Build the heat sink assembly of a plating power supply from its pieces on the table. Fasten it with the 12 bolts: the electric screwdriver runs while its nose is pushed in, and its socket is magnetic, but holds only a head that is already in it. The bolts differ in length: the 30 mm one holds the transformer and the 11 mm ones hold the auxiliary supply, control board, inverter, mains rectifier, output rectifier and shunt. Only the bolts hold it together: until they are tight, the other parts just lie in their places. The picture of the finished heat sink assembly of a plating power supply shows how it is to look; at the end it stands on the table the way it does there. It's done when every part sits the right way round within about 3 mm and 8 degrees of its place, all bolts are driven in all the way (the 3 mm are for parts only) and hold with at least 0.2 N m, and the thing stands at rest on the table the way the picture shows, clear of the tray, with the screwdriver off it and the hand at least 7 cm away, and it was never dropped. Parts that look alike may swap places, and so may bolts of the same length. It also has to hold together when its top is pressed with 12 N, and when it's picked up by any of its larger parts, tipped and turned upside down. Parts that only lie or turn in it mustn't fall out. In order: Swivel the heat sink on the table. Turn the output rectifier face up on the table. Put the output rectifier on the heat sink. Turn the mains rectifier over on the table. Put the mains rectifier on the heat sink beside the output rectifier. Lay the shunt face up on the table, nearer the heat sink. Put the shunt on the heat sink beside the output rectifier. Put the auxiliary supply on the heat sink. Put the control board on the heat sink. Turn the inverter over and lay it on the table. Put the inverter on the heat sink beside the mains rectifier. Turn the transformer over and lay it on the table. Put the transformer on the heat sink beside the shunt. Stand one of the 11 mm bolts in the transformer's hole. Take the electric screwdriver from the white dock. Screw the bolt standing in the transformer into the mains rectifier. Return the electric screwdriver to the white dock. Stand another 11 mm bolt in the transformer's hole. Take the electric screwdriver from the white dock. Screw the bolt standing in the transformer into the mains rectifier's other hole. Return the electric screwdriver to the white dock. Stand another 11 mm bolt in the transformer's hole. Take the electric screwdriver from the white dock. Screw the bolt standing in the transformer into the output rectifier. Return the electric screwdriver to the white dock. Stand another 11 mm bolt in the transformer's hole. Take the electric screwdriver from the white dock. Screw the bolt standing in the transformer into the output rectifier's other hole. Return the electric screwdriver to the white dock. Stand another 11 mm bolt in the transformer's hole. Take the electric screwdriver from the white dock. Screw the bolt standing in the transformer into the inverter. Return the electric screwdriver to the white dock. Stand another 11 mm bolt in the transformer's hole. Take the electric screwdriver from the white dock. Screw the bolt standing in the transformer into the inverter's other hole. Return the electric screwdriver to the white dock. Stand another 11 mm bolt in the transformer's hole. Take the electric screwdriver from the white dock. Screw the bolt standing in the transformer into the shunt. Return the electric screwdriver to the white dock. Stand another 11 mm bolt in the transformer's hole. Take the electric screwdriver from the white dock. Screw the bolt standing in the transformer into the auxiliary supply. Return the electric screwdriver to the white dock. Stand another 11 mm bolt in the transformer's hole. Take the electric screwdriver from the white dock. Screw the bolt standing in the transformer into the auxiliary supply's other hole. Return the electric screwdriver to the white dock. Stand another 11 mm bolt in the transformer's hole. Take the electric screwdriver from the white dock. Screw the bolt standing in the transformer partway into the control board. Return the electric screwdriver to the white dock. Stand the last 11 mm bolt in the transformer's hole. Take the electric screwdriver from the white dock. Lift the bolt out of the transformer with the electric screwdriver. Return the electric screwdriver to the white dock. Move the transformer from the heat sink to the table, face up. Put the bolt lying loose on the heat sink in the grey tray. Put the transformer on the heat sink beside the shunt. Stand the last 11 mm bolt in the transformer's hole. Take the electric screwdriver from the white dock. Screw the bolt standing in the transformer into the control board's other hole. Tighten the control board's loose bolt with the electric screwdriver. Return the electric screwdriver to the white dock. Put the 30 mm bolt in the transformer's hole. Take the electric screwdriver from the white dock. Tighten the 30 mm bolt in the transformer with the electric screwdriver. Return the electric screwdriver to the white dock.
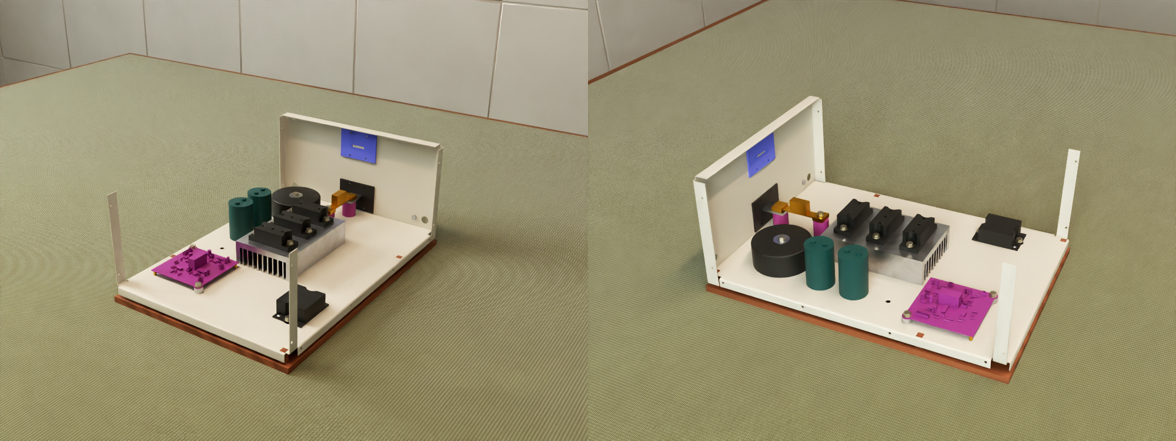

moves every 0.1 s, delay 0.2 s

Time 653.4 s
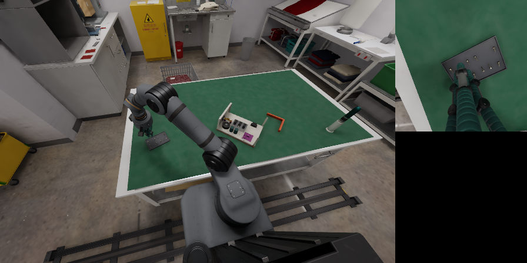C553 R424674378493599510572498569008e472572343

R512463499497535503500
R510468499498530502500
R506478499498522501500
R504487499499514501500
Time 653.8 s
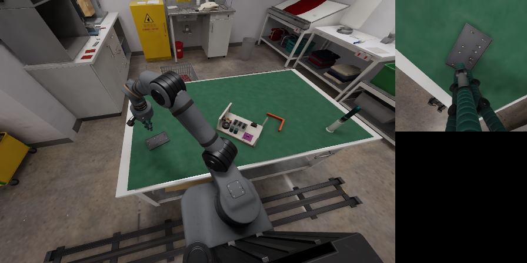C553 R430656378493599509598505519008e480561340

R502494501
hold
hold
hold
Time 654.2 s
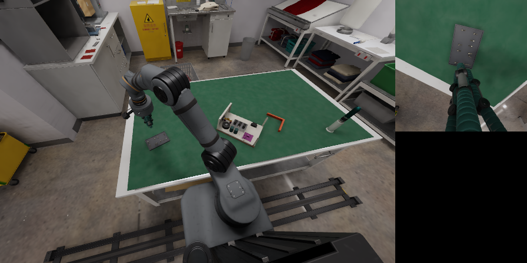C553 R432649378493599510600508496008e482558338

hold
B500498500
B500491500
B500482500
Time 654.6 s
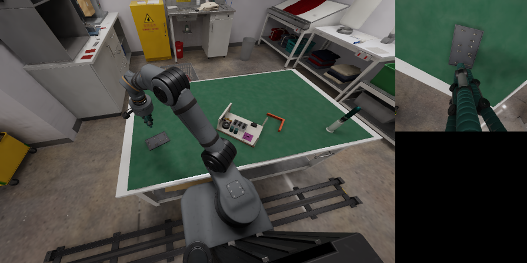C553 R432649378493599510600507496008e482558338

B500473500
B500465500
B500458500
B500451500
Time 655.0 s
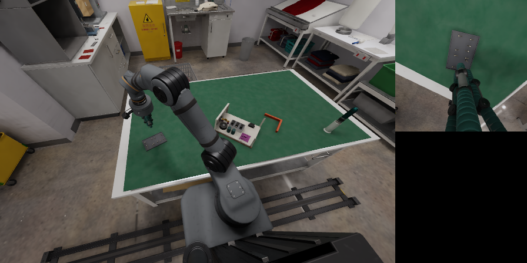C553 R432650378493599510600507496008e482558338

B499445500
B499440500
B500436500
B500433500
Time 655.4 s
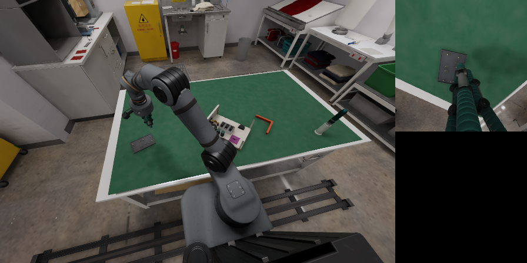C553 R432650378493599510600507496008e482558338

B500432500
B500431500
B499432500
B499433500
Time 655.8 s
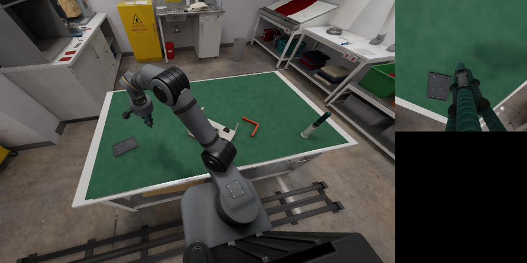C553 R432649378493599509600507496008e482558338

R500500499 B500436500
B500440500
B500445500
B499451500
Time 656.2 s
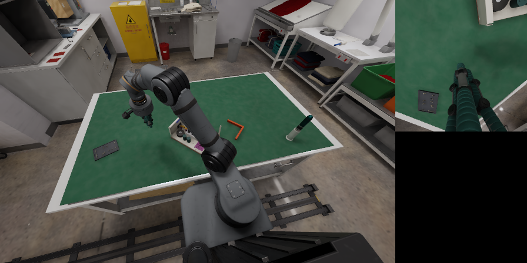C553 R432649378493599510600507496008e482558338

B499458500
B500465500
B500473500
B500482500
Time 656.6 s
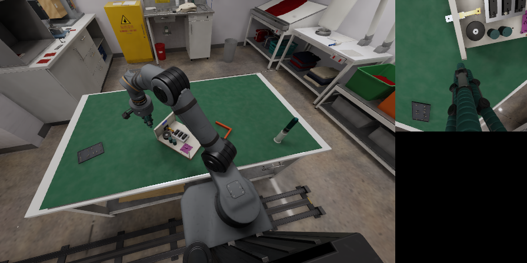C553 R431649378493599510600508496008e482558338

B500491500
hold
hold
hold
